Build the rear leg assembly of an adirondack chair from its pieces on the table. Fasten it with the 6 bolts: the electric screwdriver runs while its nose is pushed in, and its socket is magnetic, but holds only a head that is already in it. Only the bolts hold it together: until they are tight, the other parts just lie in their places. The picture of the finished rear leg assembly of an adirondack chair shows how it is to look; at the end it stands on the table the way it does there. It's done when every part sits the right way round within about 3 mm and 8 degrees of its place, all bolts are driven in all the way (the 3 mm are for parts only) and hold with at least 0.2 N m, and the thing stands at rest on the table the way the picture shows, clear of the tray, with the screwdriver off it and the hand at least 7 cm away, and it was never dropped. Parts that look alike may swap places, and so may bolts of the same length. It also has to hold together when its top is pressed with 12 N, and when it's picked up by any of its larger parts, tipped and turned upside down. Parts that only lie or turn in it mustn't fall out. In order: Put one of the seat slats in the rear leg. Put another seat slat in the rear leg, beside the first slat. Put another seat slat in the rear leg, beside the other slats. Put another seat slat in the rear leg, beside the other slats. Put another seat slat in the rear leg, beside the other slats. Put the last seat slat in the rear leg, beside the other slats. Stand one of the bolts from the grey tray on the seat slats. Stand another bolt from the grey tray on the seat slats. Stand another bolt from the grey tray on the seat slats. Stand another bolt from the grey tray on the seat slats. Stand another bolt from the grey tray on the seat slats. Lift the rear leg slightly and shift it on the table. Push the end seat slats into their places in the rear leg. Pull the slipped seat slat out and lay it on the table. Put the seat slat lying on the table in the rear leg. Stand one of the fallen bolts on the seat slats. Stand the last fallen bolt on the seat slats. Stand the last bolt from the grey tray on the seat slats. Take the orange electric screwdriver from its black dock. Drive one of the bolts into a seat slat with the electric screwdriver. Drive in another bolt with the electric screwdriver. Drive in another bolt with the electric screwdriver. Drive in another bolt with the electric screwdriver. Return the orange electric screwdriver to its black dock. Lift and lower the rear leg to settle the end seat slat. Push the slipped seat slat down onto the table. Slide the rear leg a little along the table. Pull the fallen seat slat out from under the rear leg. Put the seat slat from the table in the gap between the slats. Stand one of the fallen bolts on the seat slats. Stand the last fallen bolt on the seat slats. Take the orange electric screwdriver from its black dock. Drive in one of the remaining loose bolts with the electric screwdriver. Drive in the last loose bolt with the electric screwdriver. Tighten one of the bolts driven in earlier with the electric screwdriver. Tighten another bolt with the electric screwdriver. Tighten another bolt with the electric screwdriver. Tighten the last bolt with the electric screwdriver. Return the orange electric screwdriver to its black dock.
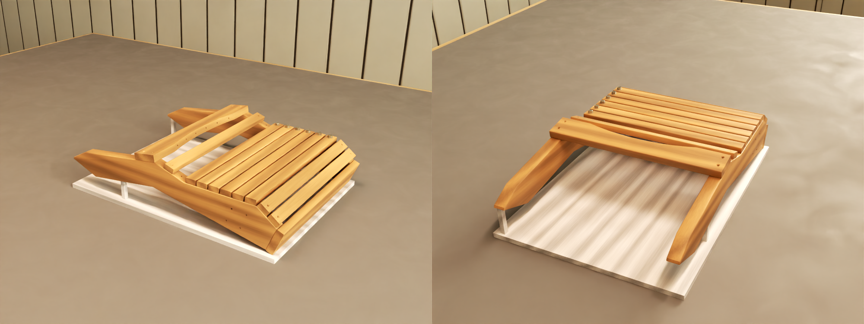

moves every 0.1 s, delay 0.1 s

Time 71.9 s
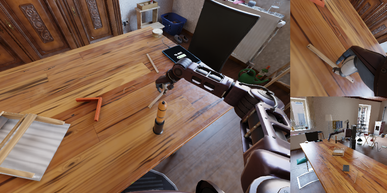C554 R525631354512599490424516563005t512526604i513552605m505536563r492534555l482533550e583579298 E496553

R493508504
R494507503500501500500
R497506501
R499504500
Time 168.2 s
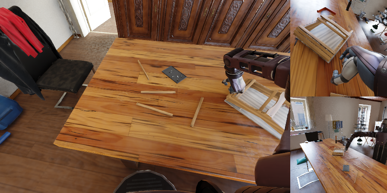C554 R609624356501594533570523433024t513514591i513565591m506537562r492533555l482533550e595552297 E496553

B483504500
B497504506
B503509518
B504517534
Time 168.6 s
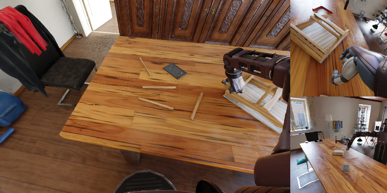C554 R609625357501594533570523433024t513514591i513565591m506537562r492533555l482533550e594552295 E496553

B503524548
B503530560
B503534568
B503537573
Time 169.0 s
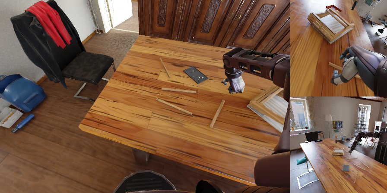C554 R609624357501594533570523433024t513514591i513565591m506537562r492533555l482533550e597552293 E496553

B504539576
B504539577
B503536573
B503533567
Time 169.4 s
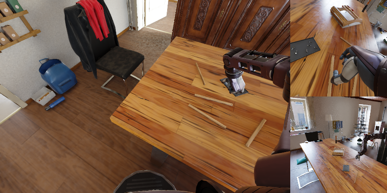C554 R609625356501594533570523433024t513514591i513565591m506537562r492533555l482533550e598552292 E496553

B503528557
B503523545
B502515530
B501508516
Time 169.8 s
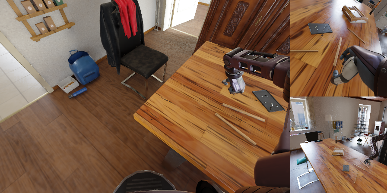C554 R610625356501594533570523433024t513514591i513565591m506537562r492533555l482533550e596552294 E496553

B506501512
B517496522
B531494540
B540493552
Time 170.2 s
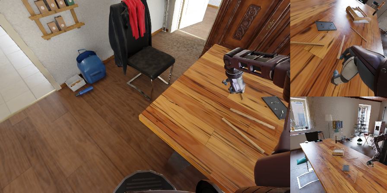C553 R609624357501594534570523433024t513514591i513565591m506537562r492533555l482533550e594552294 E496553

B541493553
B534494543
B519497525
hold
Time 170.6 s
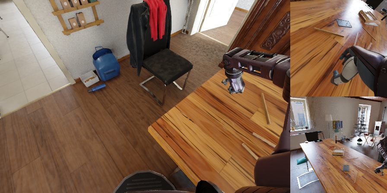C554 R609625356501595533570522433024t513514591i513565591m506537562r492533555l482533550e594552291 E496553

hold
hold
hold
hold
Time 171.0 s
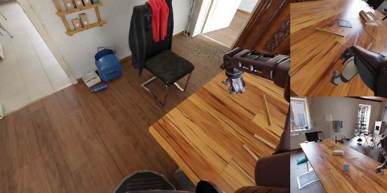C554 R609624357501594533570523433024t513514591i513565591m506537562r492533555l482533550e594552296 E496553

hold
hold
hold
hold
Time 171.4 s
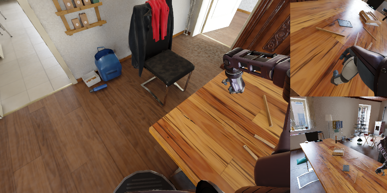C554 R609625357501594533570523433024t513514591i513565591m506537562r492533555l482533550e594552295 E496553

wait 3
R499498499
Re502504498
hold
Re503508497
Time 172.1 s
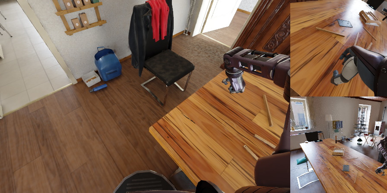C554 R609623357501594533570523433024t513514591i513565591m506537562r492533555l482533550e594551295 E496553

hold
hold
hold
Re498504499
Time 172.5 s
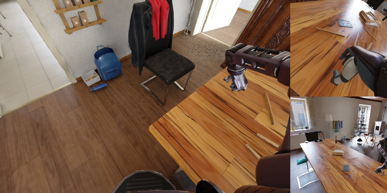C554 R609620357501594533570523433024t513514591i513565591m506537562r492533555l482533550e595550294 E496553

Re497506498
Re496507497
Re495507497
Re494508496
Re493509496
R499500499e492510496
Re491511496
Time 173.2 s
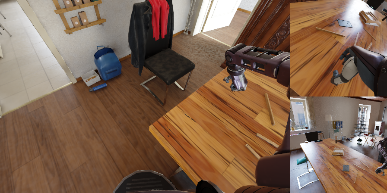C554 R609620357501594533570523433024t513514591i513565591m506537562r492533555l482533550e595551294 E496553

Re491511496
Re491509496
Re491509496
Re491509496
Re491509496
Re491509496
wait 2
R499498499
R499496499e499495500
R500488499
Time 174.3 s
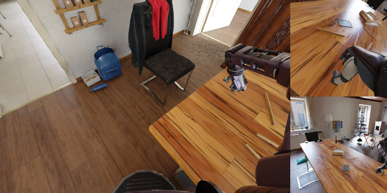C554 R609620357501594533570523433024t513514591i513565591m506537562r492533555l482533550e595551294 E496553

R500479499
R500469499
R498461499
R498458499e493462499
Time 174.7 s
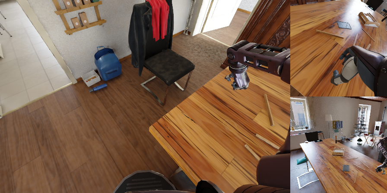C554 R609615357501594533570523433024t513514591i513565591m506537562r492533555l482533550e595547294 E496553

R498458499e490463499
R499465499
R499479499500500500500
Re498495500
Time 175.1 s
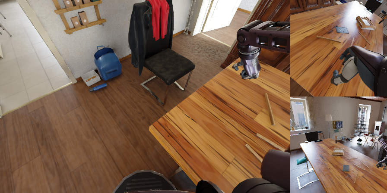C554 R609598357501594534570523433024t513514591i513565591m506537562r492533555l482533550e593532293 E496553

hold
hold
hold
hold
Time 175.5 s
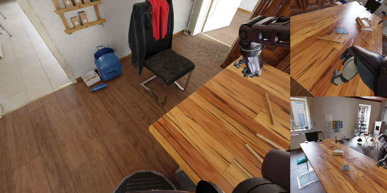C554 R609597357501594534570523433024t513514591i513565591m506537562r492533555l482533550e592530293 E496553

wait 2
R499502499
R499509499e500510500
R499517499e500519500
R499524499e500528499
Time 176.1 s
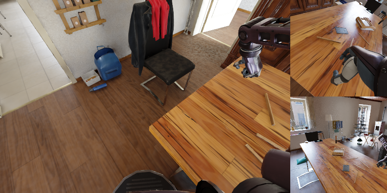C554 R609598357501594534570523433024t513514591i513565591m506537562r492533555l482533550e592530293 E496553

R499528500e500531499
R499533499e500535500
R499533499e500535499
R499530499e499533499
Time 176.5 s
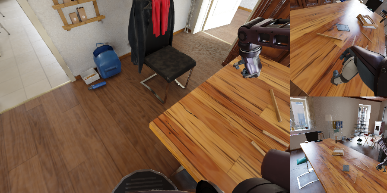C554 R609599357501594533570523433024t513514591i513565591m506537562r492533555l482533550e592532293 E496553

R499525499e498528499
R499518499e497521499
R499509499
R499502499
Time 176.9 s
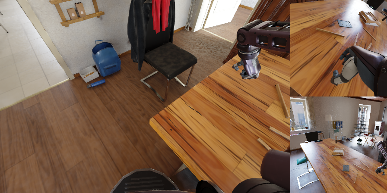C554 R609599357501594533570523433024t513514591i513565591m506537562r492533555l482533550e593532293 E496553

hold
hold
hold
hold
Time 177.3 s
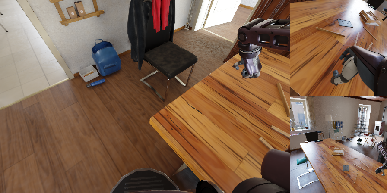C554 R609599357501594533570523433024t513514591i513565591m506537562r492533555l482533550e592532293 E496553

hold
E497500
E482500
E453500
E418500
E386500
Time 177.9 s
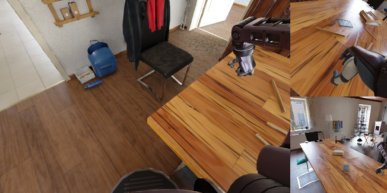C554 R601599363499594533574523437024t513514591i513565591m506537562r492533555l482533550e588532298 E492553

E364500
E355500
E360500
E379500
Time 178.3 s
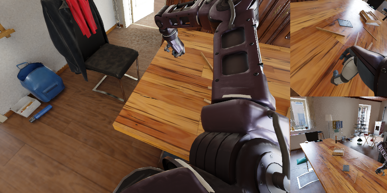C554 R523599394483594529596523482024t513514591i513565591m506537562r492533555l482533550e544532332 E463553

E408500
E445500
hold
hold
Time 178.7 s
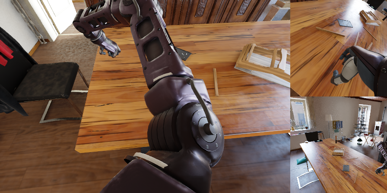C554 R452599388472594519594523524024t513514591i513565591m506537562r492533555l482533550e497532340 E438553

hold
hold
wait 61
B501501499
B508508494
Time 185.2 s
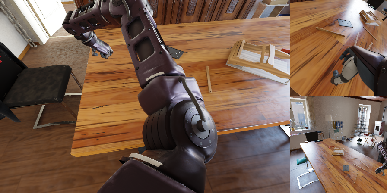C554 R446599386472594518593523527024t513514591i513565591m506537562r492533555l482533550e493532340 E436553

B518519487
B527527481
B528528481
B521521486
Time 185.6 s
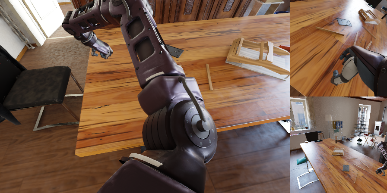C554 R446599386471594518593523527024t513514591i513565591m506537562r492533555l482533550e492531339 E436553

B511510492
B513504493
B525505488
B538508482
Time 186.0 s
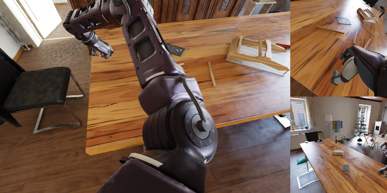C554 R447598387471594518593523527024t513514591i513565591m506537562r492533555l482533550e493532340 E436553

B540509481
B532508485
hold
hold
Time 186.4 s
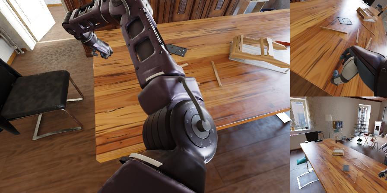C554 R447599386472594518594522527024t513514591i513565591m506537562r492533555l482533550e495531339 E436553

hold
hold
hold
hold
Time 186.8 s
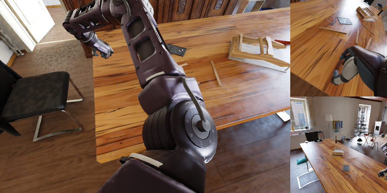C554 R446598386471594518593523527024t513514591i513565591m506537562r492533555l482533550e493532340 E436553

hold
hold
hold
hold
